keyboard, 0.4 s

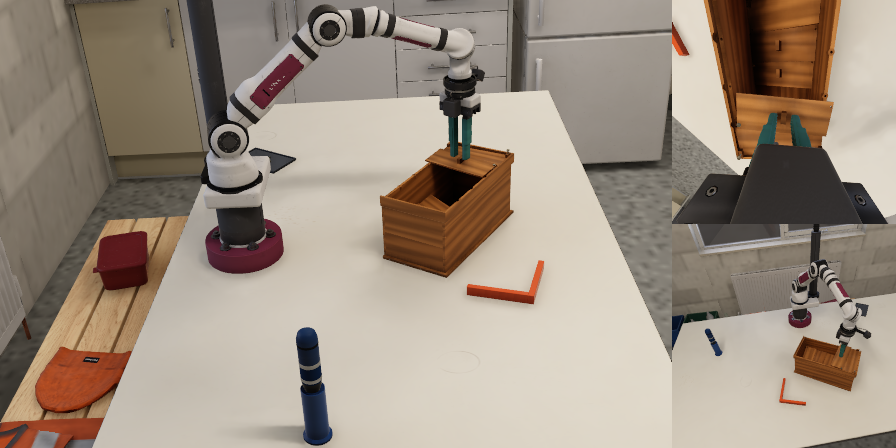R 213 801 1703, 0 100 0, -75 0 66, 20. Camera 975, -4 49 87, 100 8 0

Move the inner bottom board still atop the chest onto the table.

> d1 f7 w1 x2
